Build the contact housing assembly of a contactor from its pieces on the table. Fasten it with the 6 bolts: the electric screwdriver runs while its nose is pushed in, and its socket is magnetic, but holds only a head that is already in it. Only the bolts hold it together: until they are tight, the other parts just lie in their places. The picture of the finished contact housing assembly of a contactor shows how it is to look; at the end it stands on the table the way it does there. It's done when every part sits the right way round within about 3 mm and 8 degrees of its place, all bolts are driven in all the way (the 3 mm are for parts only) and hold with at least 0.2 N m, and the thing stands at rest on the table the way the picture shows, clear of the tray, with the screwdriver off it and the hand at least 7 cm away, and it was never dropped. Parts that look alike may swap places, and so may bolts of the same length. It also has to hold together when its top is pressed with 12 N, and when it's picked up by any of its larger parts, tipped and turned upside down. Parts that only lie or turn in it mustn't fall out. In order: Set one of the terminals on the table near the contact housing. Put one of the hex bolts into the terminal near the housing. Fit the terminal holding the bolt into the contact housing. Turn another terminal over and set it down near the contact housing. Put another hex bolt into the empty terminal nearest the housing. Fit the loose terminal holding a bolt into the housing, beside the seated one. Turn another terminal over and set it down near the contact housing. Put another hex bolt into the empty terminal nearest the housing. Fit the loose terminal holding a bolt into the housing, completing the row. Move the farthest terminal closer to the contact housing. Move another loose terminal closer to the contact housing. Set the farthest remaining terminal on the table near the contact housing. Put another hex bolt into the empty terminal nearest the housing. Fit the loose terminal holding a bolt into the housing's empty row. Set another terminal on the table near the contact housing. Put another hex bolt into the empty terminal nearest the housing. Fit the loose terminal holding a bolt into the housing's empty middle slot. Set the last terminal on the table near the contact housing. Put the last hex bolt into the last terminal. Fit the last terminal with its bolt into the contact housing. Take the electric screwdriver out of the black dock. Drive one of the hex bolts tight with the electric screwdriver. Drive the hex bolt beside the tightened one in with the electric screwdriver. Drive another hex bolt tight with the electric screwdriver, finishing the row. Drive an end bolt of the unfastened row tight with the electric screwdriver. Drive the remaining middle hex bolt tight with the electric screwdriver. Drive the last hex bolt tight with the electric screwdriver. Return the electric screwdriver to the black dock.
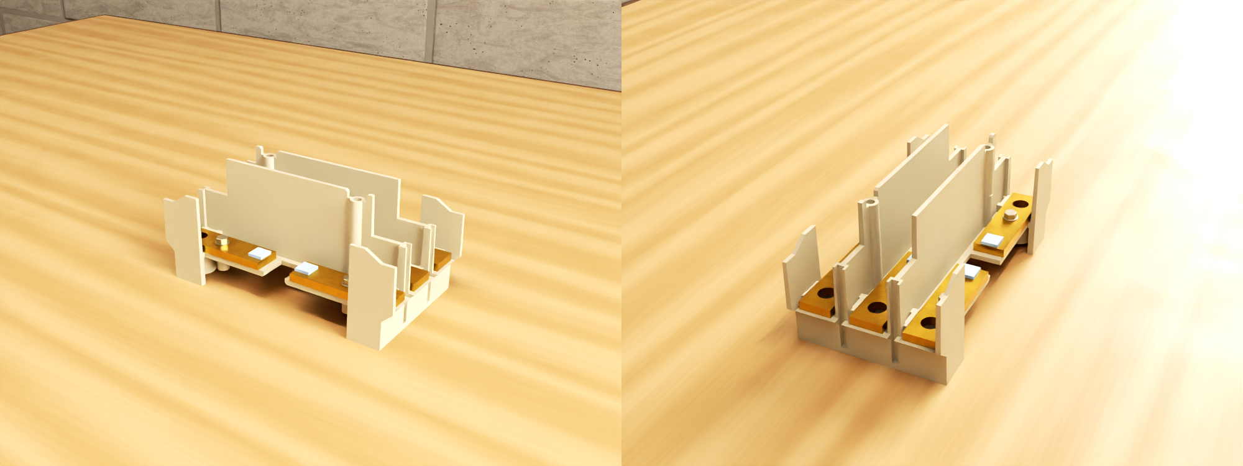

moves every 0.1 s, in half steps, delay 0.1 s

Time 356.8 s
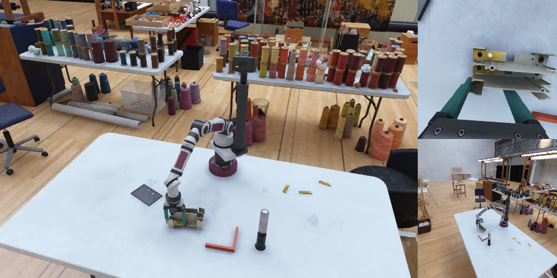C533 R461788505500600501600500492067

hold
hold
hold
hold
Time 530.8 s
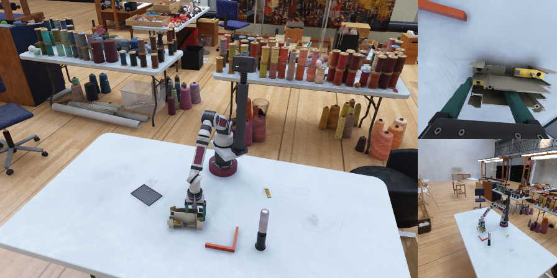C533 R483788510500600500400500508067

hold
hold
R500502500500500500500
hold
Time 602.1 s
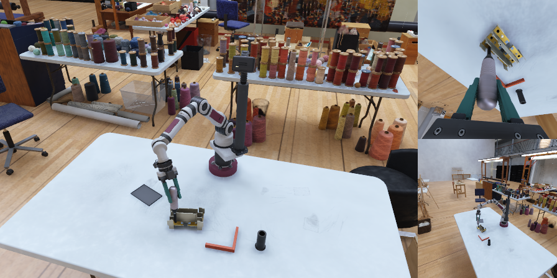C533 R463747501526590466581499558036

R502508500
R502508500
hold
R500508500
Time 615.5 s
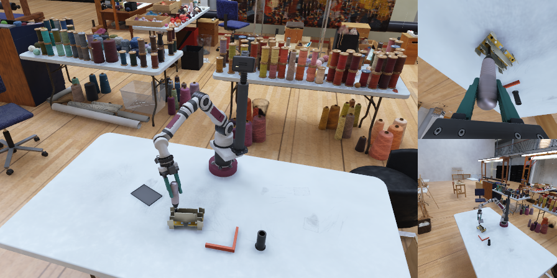C533 R464746508525591466581499558036

hold
hold
hold
R500498500
R500502500
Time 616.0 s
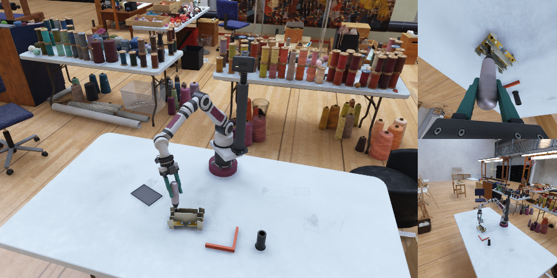C533 R464746508525591466581499558036

R500504502
R500506500
R500508500
R500510500
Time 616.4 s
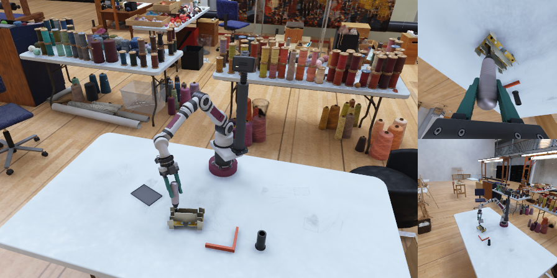C533 R464747508525591466581499558036

hold
R502508500
hold
R500508500
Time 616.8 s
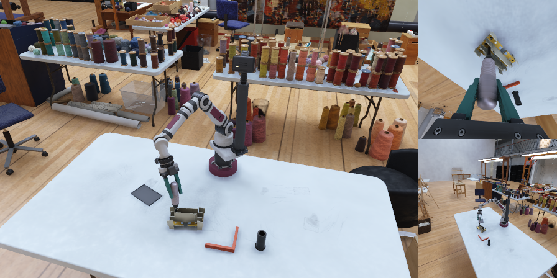C533 R464747508525591466581499558036

R500508500
R500508500
hold
R500508500
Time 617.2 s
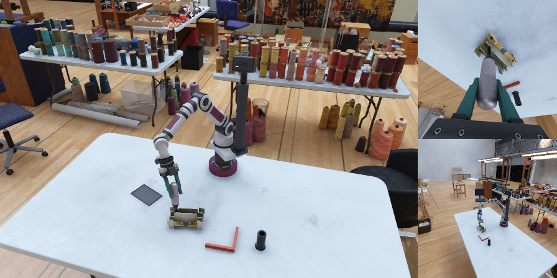C533 R464747508525591466581499558036

R500510500
hold
R500510500
hold
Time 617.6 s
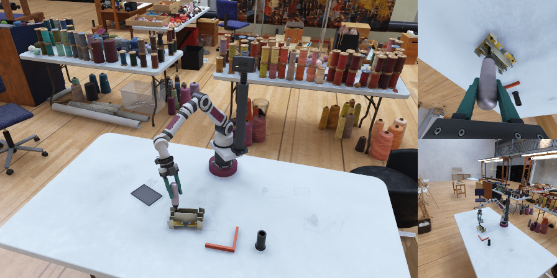C533 R464748508525591466581499558036

R502510500
hold
hold
R500510500
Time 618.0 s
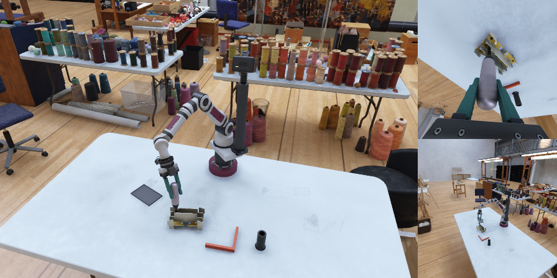C533 R464748508525591466581499558036

hold
R500510500
R500512500
hold
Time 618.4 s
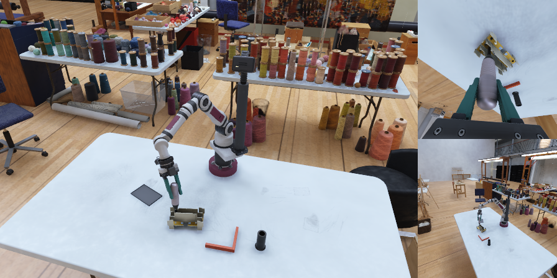C533 R464748508525591466581499558036

R500512500
hold
R502512500
hold
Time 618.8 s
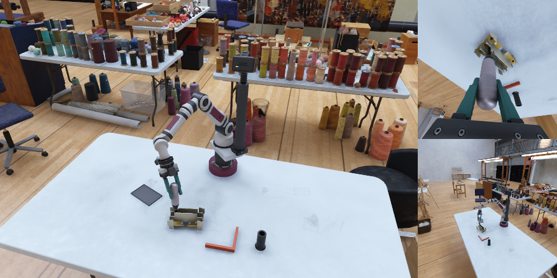C533 R464748508526591466581499558036

hold
hold
hold
hold
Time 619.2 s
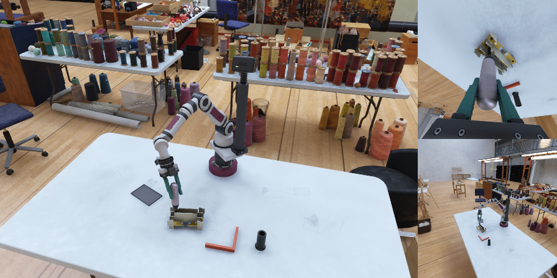C533 R464749508525591466581499559036

hold
hold
hold
hold
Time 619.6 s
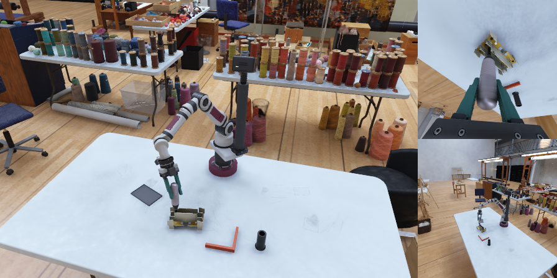C533 R464749508525591466581499559036

hold
hold
hold
hold
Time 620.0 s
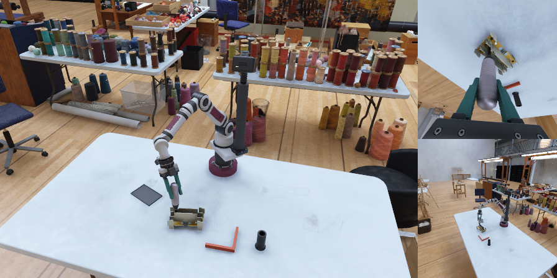C533 R464749508525591466581499559036

hold
hold
hold
hold
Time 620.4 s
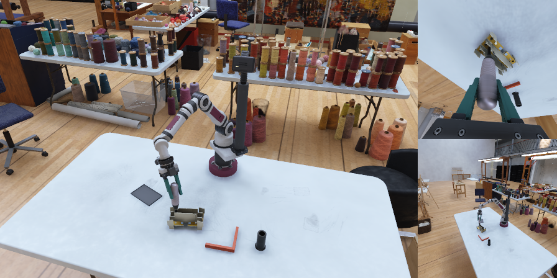C533 R464749508525591466581499559036

hold
hold
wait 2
R504512499502502502500
R509512498501502506500
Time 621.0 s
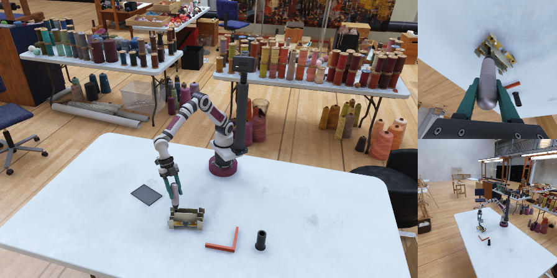C533 R464749508525591466581499559036

R519514498501500515500
R529518500501498523500
R537522499502498529500
R541526500501500533500
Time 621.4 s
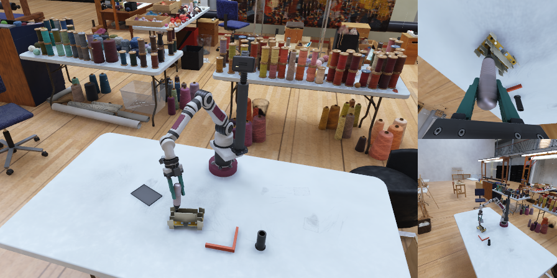C533 R467749508516593467581507558036

R541528500503500533500
R536530501503498533500
R531524500501498527500
R523516499501496516500
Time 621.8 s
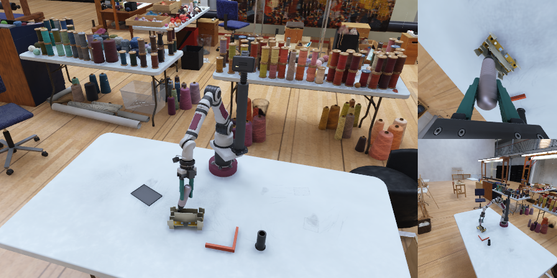C533 R475751508494595468578525557036

R513506499500498508500
R508496500498498502500
R504488501496498497500
R500480500497498493500
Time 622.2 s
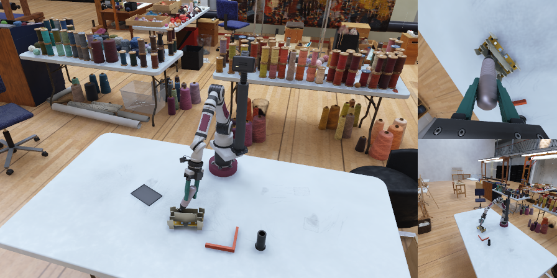C533 R478752508485594469575531558036

R498476498499500494500
R498480500
R498488498500500500500
hold
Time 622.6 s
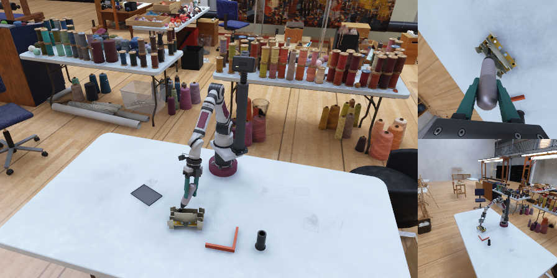C533 R478748508489594468576529558036

hold
hold
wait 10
R498494502500500498500
R494492501501500496500
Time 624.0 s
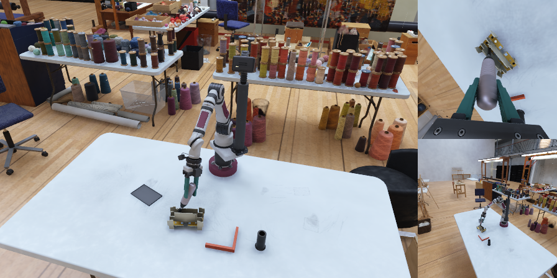C533 R478748507490594468576528559036

R483480503500500490500
R473466503500502482500
R462452504499502473500
R454444503499500467500
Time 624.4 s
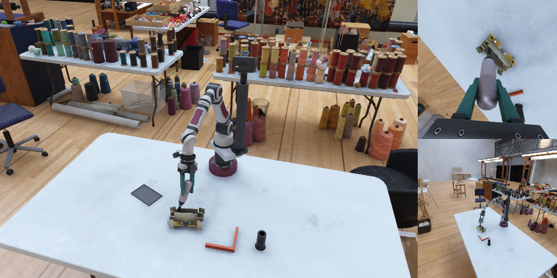C533 R474743508500595468579520558036

R452444504496500469500
R456452507496500471500
R466466517498500479500
R478480528499500487500
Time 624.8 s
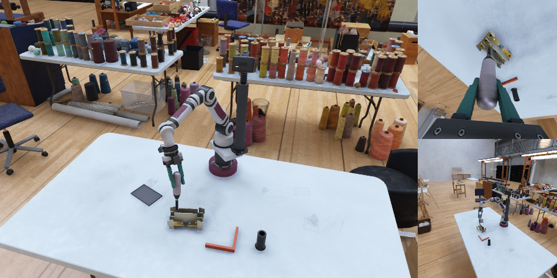C533 R466732509521592467581502558036

R488498530499500494500
R494512527
R498516518
R500510508
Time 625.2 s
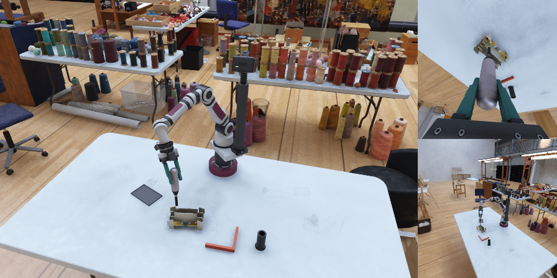C533 R464733515525591466581499558036

hold
hold
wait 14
R500500500
R500508500502500500500
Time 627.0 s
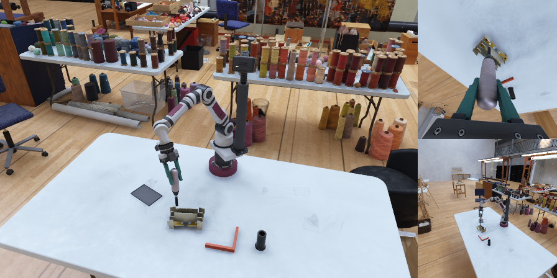C533 R464734516525591467581499558036

R500520500
R500528500
R500532500
R500530502
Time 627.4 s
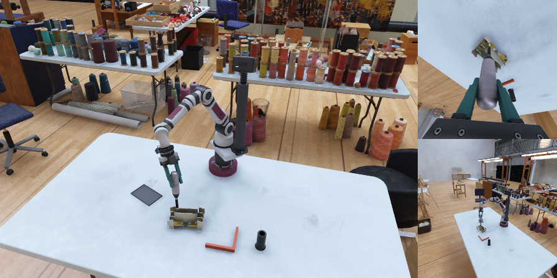C533 R464739515525591467581498558036

R502526502
R500518502
R500512500
R500508500
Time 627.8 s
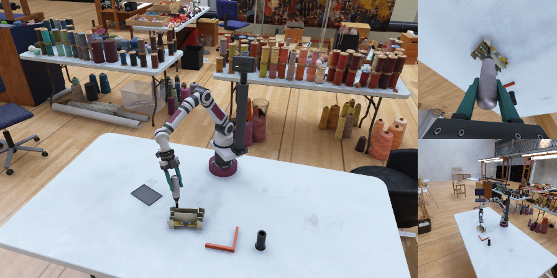C533 R464744516525591467581498558036

R500504500
R500502500
R502502500
R504502503
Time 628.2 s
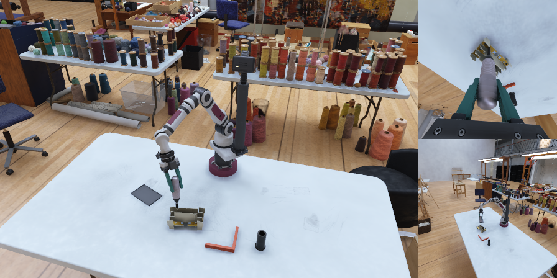C533 R464745516525591468581498558036

R504502503500500500500
R501502504
R497498504
R495498503
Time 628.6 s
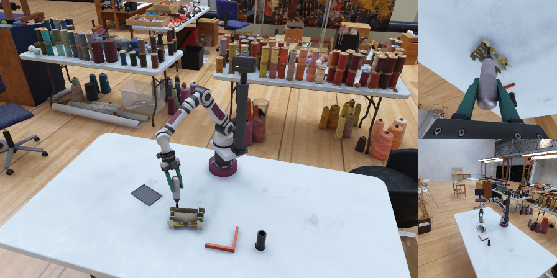C533 R464746516525591467581499558036

R494500499
R495500497
R495500493
R499498494
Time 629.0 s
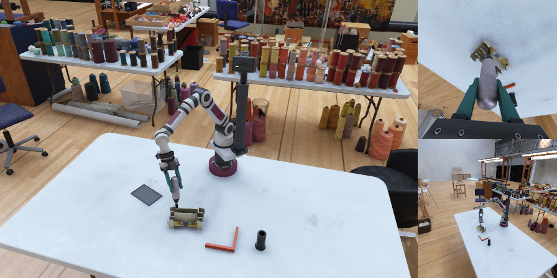C533 R463746515525591468581498558036

R504498493500500502500
R505498495
R507498497
R506498499
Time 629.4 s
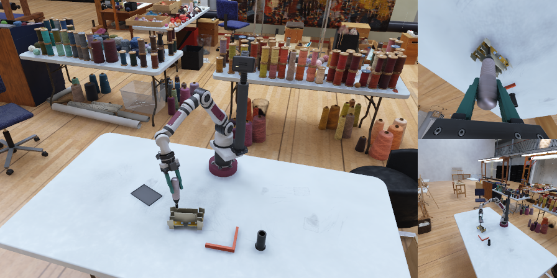C533 R464746515524592469581498558036

R507496504
R501496504
R495496503
R494498501
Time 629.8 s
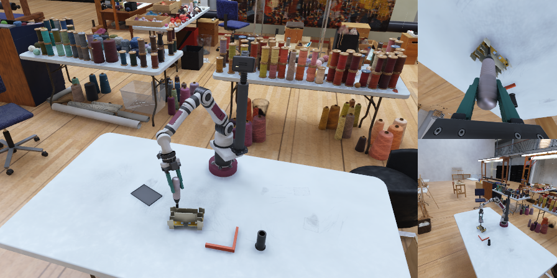C533 R464746515524592468581499558036

hold
hold
hold
hold
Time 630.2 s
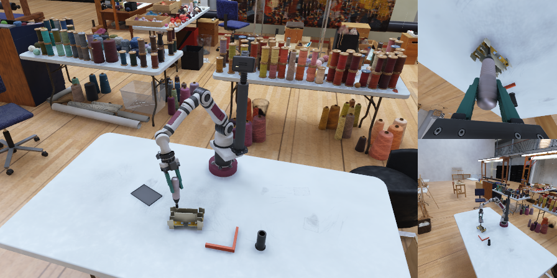C533 R464746515525591468581499558036

hold
hold
hold
hold
R500502500
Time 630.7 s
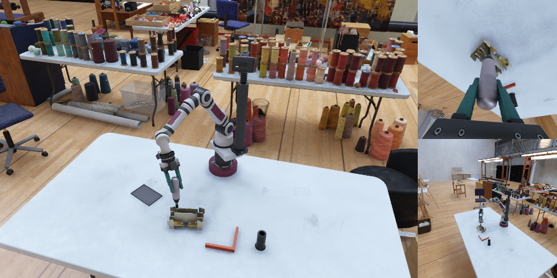C533 R464746515525591468581499558036

R500506502
R500506500
R500508500
hold
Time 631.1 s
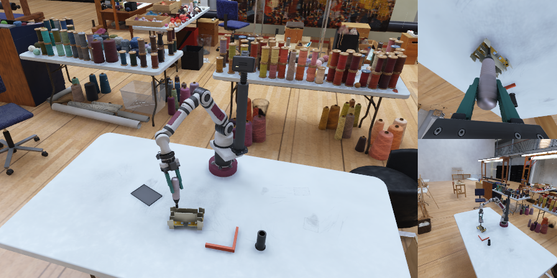C533 R464747515525591468581499558036

R500508500
hold
hold
R502506500
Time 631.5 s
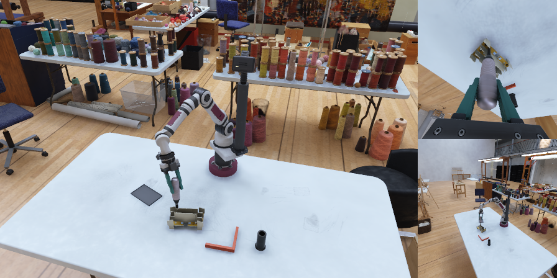C533 R464747516525591468581499558036

R502508500
hold
R500508498
R500508500
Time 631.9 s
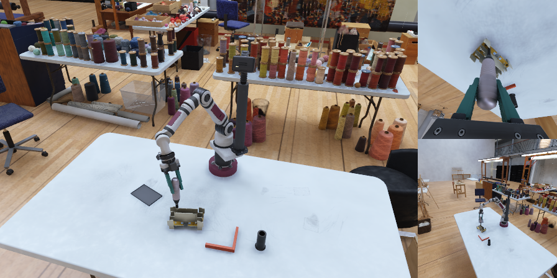C533 R464747516524591468581499558036

hold
hold
hold
R502508500
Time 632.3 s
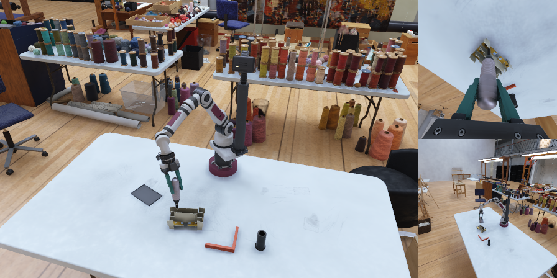C533 R464748516525591468581499558036

hold
R500508500
R500508500
R500510500
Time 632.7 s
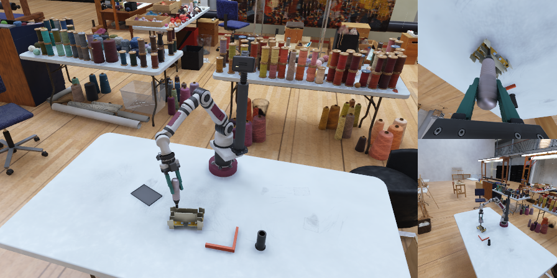C533 R464748516525591468581499558036

hold
R502510498
hold
hold
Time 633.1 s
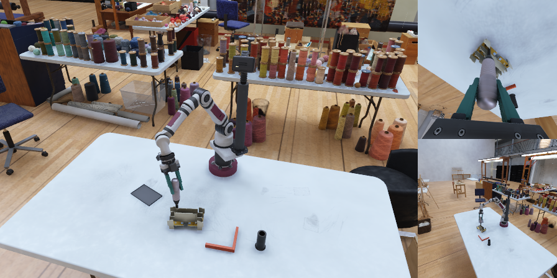C533 R464748515524591468581499558036

R500510500
hold
hold
hold
